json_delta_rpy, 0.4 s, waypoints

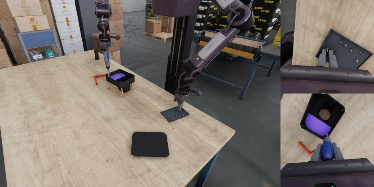R 497 -137 1000, 0 -1 -100, 70 71 -1, 30. L 282 348 777, 0 0 -100, 98 21 0, 8. Base. Camera 962 785 1394, -53 -64 -55, -78 63 1

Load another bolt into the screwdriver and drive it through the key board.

{"right": {"position": {"x": -0.2, "y": -0.1, "z": 0.8}, "grip": 0.00}, "left": {"position": {"x": -0.6, "y": 0.6, "z": -1.9}, "grip": 0.08}}
